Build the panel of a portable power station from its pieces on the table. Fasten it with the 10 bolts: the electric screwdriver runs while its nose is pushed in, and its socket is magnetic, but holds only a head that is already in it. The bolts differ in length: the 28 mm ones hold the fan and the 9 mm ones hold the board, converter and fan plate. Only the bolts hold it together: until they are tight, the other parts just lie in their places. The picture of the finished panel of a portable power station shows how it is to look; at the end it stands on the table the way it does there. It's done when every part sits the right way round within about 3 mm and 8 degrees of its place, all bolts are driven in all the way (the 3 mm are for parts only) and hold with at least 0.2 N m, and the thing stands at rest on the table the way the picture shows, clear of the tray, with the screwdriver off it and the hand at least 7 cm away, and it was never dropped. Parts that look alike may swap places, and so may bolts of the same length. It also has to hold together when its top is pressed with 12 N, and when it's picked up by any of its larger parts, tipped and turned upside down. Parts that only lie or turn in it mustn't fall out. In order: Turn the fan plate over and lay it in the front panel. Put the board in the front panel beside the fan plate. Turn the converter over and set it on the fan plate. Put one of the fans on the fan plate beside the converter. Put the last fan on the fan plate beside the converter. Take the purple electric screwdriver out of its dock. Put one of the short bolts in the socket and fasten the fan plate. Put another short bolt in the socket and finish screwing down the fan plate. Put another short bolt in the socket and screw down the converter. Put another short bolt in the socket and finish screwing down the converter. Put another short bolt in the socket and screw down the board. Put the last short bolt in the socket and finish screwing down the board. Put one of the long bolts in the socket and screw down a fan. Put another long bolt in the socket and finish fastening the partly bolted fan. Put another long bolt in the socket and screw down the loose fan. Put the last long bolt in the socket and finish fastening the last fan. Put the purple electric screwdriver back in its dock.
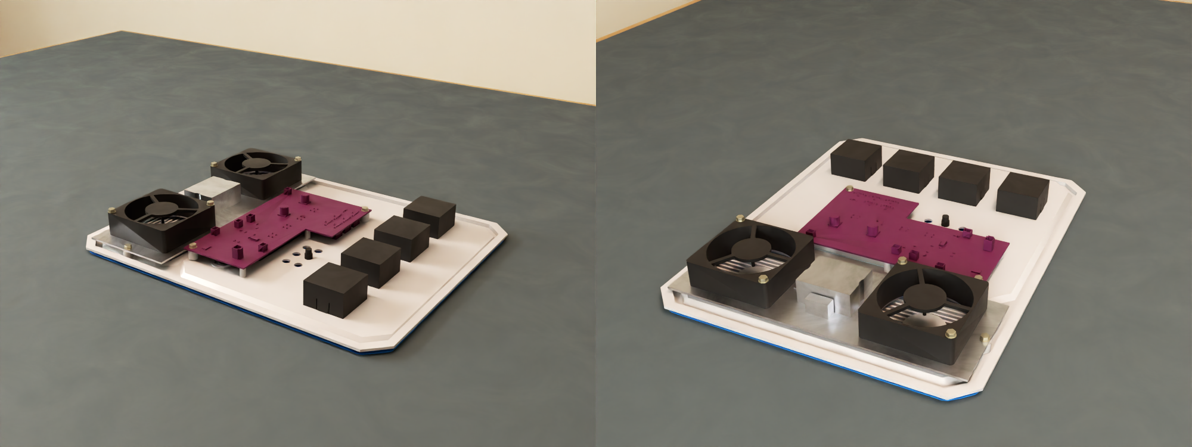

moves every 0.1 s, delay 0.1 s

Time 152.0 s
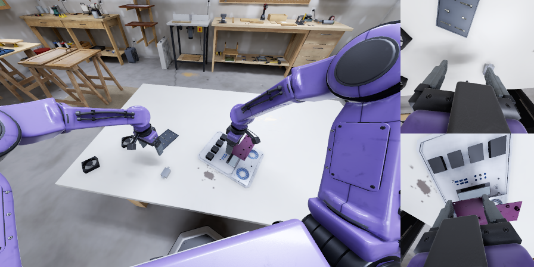C550 R543639346500600500561500579069e566521297 L444640342499600498592500460091e418538277

R480499504 L481500490500496500500
R487500503500497500500 L487500493
R494499502 L493500496500499500500
L499499498
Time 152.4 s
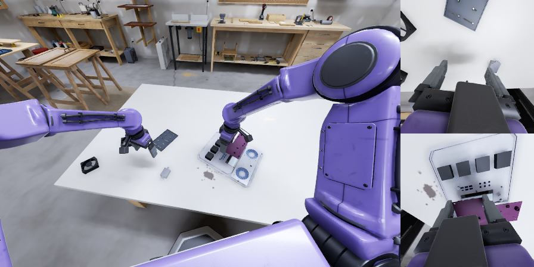C550 R536639348500600500558500582069e563522299 L438640338499600498594500465091e414536274

hold
hold
hold
hold
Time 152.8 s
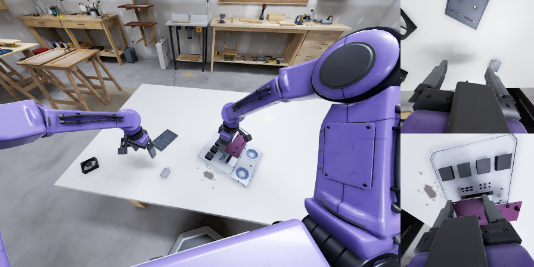C550 R535639348500600500557500582069e562523299 L437640338499600498594500465091e414535274

hold
L500500500
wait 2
R500503500
R500511500
R500520500
